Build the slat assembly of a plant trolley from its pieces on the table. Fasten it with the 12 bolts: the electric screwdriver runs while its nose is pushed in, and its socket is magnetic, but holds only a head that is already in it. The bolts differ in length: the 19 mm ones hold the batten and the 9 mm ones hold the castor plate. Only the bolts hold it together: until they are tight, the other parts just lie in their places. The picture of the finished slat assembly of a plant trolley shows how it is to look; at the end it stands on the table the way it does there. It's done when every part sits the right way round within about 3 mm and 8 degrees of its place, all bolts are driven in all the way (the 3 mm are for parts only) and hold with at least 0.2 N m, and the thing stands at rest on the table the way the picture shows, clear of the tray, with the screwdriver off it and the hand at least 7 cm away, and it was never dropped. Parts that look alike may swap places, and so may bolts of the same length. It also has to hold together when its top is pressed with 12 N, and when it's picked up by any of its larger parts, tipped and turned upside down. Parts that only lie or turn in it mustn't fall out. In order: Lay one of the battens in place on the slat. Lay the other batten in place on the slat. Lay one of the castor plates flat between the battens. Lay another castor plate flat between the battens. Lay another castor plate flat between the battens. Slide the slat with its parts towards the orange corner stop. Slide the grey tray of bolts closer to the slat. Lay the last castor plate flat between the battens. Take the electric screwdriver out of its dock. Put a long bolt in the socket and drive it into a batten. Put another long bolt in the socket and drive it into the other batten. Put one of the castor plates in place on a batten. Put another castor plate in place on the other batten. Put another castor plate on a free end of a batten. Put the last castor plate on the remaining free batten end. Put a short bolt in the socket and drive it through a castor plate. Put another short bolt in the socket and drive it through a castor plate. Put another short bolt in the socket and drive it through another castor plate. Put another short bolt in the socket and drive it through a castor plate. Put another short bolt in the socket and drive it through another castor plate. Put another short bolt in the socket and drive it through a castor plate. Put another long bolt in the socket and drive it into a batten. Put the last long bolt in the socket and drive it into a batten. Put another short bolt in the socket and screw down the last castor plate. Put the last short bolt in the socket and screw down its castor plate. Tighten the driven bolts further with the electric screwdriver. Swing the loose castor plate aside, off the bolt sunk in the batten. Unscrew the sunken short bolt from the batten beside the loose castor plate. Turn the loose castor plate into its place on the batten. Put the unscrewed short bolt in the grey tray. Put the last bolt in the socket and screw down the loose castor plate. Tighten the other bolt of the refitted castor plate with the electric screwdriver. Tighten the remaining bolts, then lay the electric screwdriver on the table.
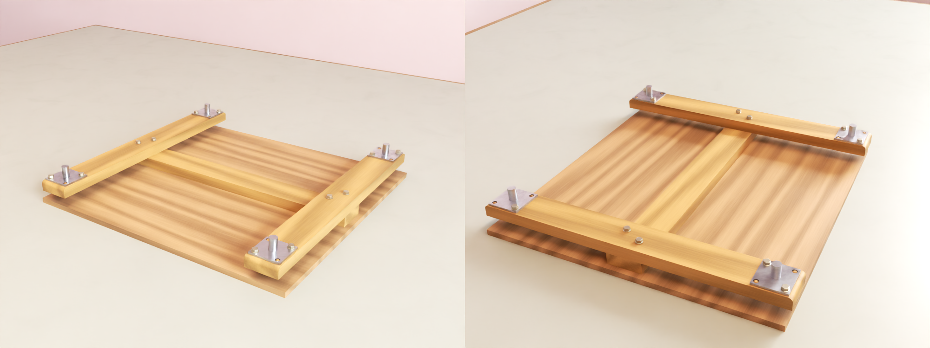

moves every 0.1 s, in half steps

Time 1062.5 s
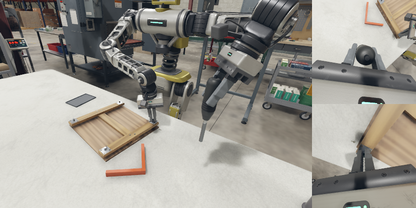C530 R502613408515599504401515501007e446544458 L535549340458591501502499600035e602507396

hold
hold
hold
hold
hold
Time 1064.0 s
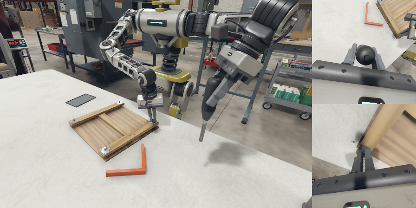C530 R502613408515599504401515501007e446544458 L535549340458591501502499600035e602507396

hold
hold
hold
hold
hold
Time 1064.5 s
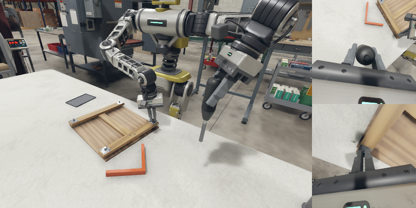C530 R502613408515599504401515501007e446544458 L535549340458591501502499600035e602507396

hold
hold
hold
hold
hold
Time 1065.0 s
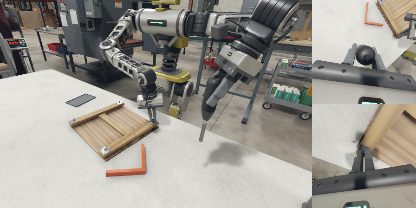C530 R502613408515599504401515501007e446544458 L535549340458591501502499600035e602507396

hold
hold
hold
hold
hold
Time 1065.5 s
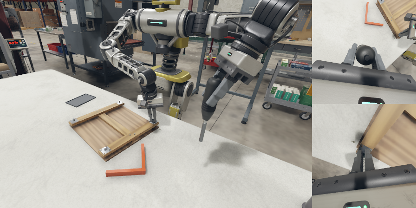C530 R502613408515599504401515501007e446544458 L535549340458591501502499600035e602507396

R500502500501500503500
R500502500501500510500
R502502501502498513500
R500502500499496513500
R500504500500500512500
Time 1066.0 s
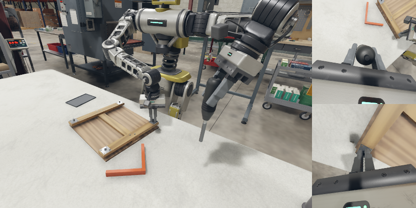C530 R502613408505600504400505500006e450543456 L535549340458591501502499600035e602507396

R501504498500506507500e514492492
R501504498501506506500
R502504501500498504500
hold
R500504500
